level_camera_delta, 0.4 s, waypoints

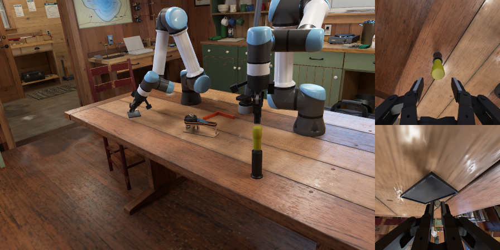R -394 593 1764, -57 77 28, -44 0 -90, 14. L 221 386 981, 0 100 0, 27 0 96, 56. Camera 641, -3 38 92, 100 8 0

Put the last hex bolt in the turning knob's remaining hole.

R520470460496490485495 L500500501
